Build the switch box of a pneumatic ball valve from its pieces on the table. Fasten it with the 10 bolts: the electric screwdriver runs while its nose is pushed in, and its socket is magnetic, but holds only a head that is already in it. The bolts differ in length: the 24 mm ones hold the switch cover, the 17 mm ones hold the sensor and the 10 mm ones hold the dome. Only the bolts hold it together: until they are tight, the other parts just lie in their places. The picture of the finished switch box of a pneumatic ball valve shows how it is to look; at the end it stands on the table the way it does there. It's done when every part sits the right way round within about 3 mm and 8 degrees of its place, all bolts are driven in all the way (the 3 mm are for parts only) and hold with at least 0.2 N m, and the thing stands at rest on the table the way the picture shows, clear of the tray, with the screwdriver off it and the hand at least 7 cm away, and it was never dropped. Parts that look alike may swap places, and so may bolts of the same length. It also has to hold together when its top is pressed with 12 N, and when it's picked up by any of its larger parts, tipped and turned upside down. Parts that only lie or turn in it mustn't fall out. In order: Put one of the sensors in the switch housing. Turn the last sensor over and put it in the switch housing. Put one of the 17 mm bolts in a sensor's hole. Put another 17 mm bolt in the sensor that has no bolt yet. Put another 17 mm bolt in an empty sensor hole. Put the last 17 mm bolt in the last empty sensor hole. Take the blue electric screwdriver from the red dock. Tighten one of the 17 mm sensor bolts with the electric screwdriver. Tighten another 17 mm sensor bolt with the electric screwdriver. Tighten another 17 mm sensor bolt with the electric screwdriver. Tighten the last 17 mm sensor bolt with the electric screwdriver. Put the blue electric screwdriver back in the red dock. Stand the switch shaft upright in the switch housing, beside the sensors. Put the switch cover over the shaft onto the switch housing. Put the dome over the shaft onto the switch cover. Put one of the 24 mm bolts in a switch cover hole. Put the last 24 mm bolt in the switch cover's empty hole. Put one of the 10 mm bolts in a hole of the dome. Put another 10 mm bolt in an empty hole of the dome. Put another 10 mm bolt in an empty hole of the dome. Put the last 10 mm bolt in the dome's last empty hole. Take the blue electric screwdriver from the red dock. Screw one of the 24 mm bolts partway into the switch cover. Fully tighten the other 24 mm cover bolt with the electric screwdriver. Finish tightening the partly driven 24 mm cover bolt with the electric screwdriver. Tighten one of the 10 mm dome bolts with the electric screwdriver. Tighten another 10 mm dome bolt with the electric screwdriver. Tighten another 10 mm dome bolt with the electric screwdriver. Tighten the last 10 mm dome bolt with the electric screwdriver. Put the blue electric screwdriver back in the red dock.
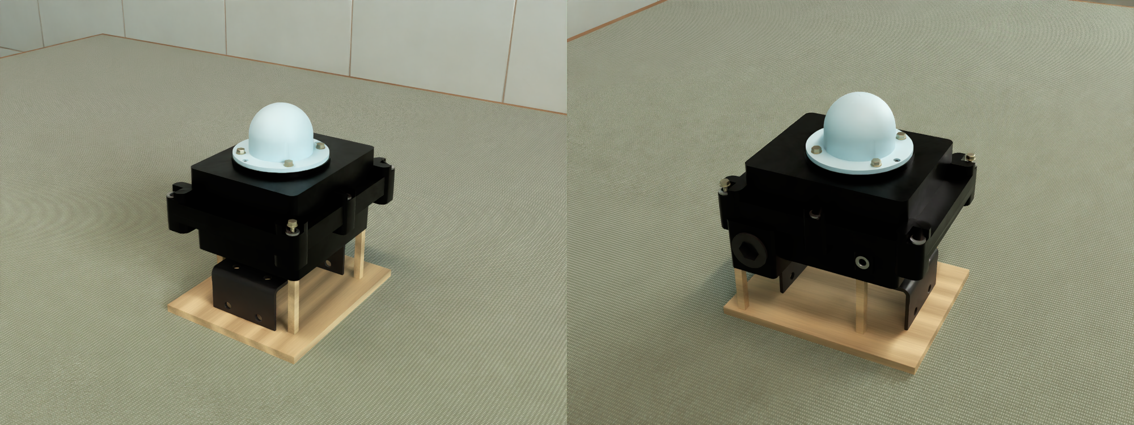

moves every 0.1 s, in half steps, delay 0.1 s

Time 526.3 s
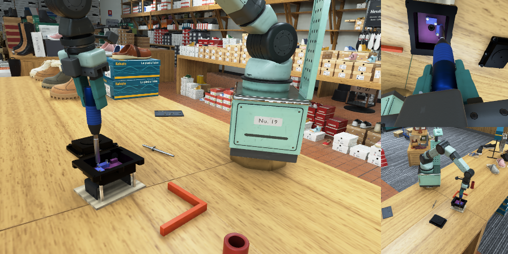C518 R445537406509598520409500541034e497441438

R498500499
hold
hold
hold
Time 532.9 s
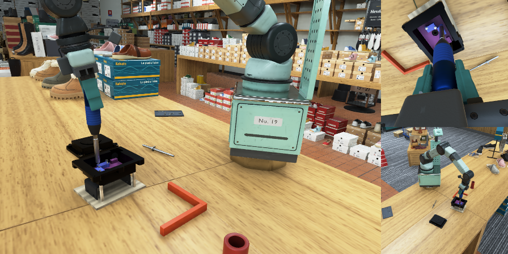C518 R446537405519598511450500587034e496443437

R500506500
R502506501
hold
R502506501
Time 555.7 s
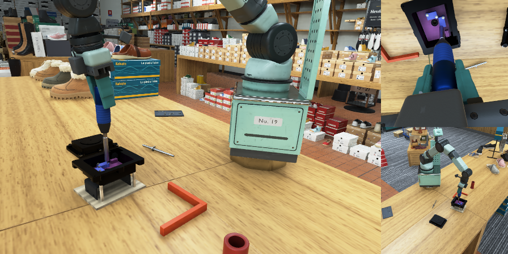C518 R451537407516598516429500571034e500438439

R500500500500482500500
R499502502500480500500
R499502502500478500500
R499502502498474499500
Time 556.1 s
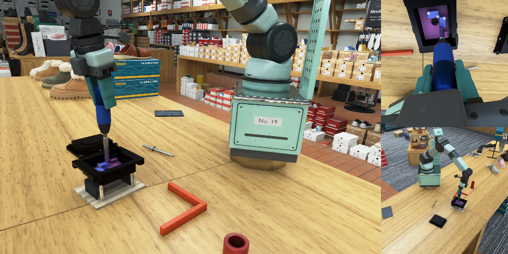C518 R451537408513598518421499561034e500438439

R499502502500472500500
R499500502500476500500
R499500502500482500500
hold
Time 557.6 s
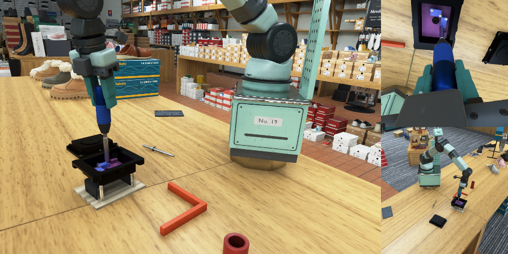C518 R451537408509598520409500541034e500438440

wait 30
R500504500
R500506500
hold
R500506500
hold
R500506500
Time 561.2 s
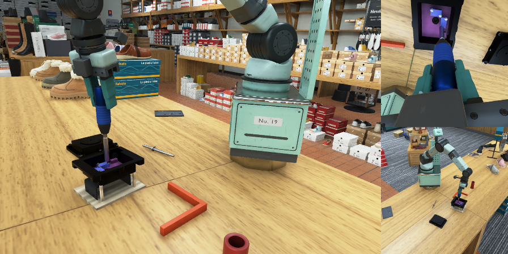C518 R451537408509598520409500541034e500438440

hold
R500506500
hold
hold
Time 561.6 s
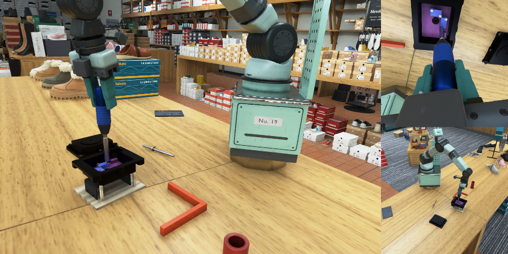C518 R451537408509598520409500541034e500438440

hold
R500508500
hold
hold
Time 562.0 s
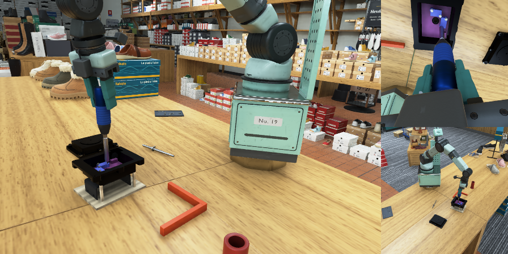C518 R451538408509598520409500541034e500438439

hold
hold
hold
hold
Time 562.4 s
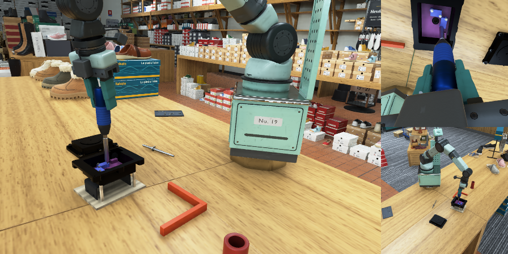C518 R451538408509598520409500541034e500438439

R500508500
hold
hold
R501506498
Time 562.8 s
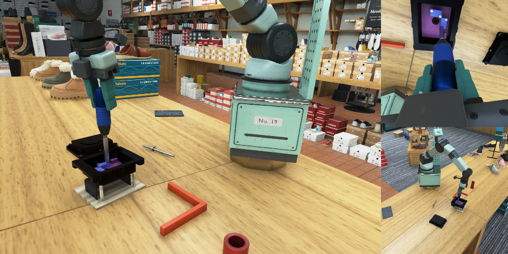C518 R450538408509598520409500541034e500438439

hold
hold
R500506500
R500508500
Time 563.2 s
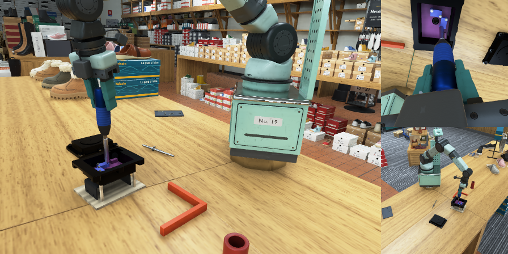C518 R451538408509597520409500541034e500438439

hold
hold
hold
hold
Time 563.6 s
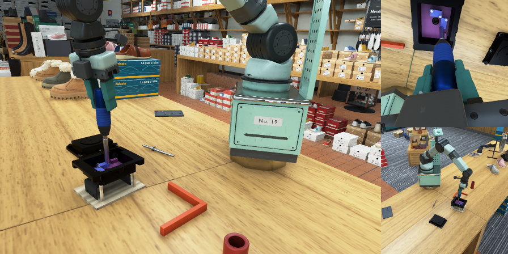C518 R451538408509598520409500541034e500438439

R500508500
hold
hold
R502506501
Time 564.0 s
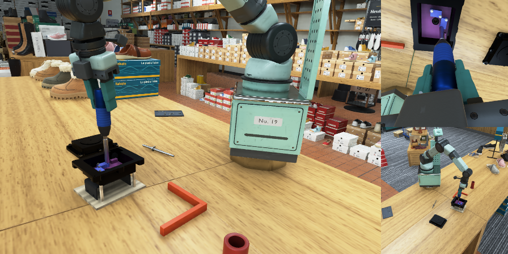C518 R451539408509598520409500541034e500438439

hold
hold
R500508500
hold
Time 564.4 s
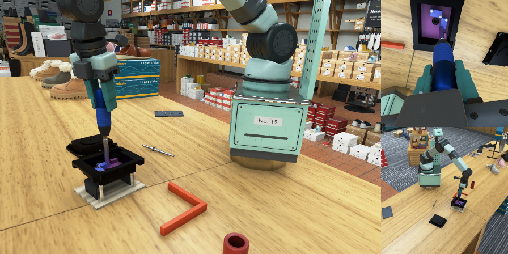C518 R451539408509598520409500541034e500438439

hold
hold
hold
hold
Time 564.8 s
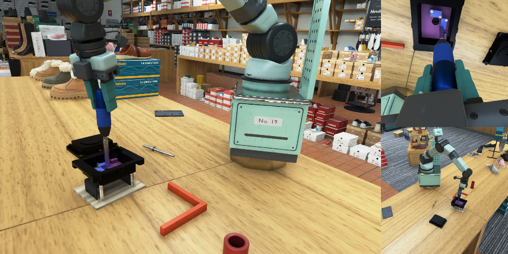C518 R451539408509598520409500541034e500438439

R500508500
hold
hold
hold
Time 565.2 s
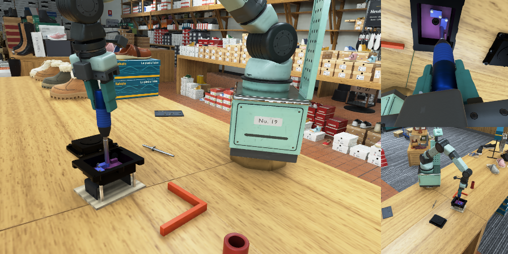C518 R451539408509598520409500541034e499439439

hold
hold
hold
hold
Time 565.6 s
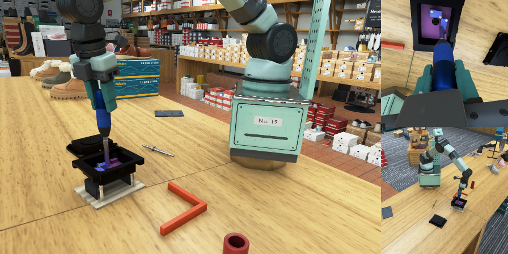C518 R451539408509598520409500541034e499439439

hold
R500502500
R500498500
R500498500
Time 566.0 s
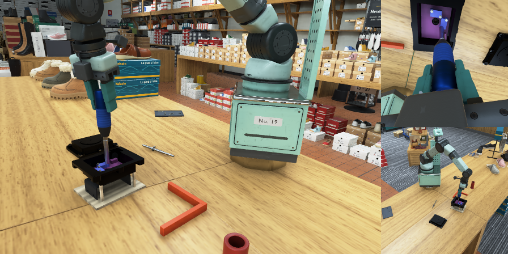C518 R451539408509598520409500541034e500439439

hold
hold
hold
hold
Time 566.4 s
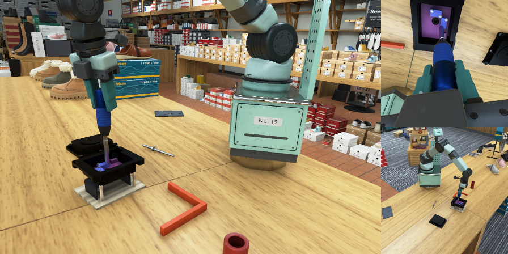C518 R451539408509598520409500541034e500438439

hold
hold
hold
hold
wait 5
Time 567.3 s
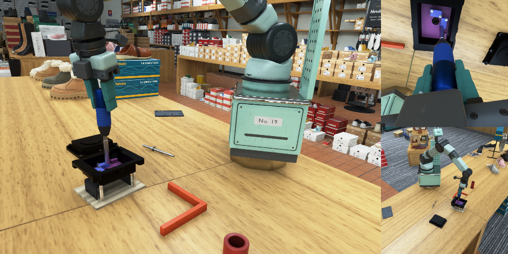C518 R451539408509598520409500541034e500438439

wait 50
R500500500
hold
R500496500
R500494500
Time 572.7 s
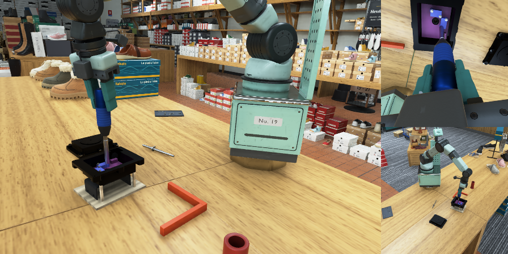C518 R451539408509598520409500541034e500438439

R501488498
R502484494
R508480481500504500500
R516480467500510500500
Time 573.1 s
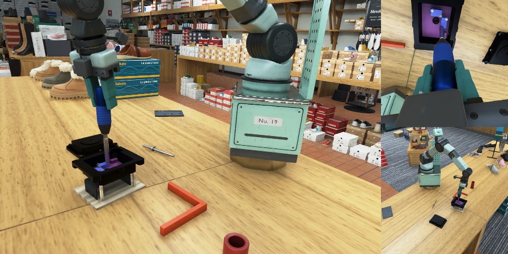C518 R451537408509598520409500541034e500438440

R525478447500516500500
R534478431500520500500
R544476418500522500500
R551476411500526500500
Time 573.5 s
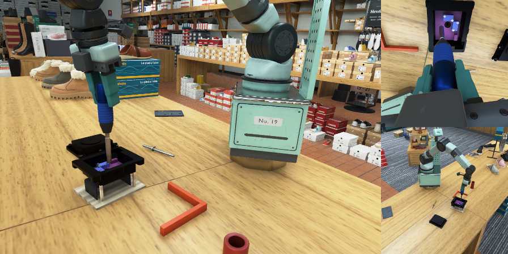C518 R455533399511598519413500549034e503437435

R553478412500526500500
R559480410500526500500
R563482415500526500500
R567484420500526500500
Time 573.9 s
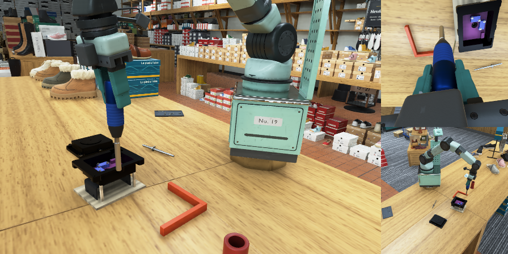C518 R468528378514598517425499566034e508438425

R572484419498528499500
R576484421498528499500
R574486427500526500500
R581488428500526500500
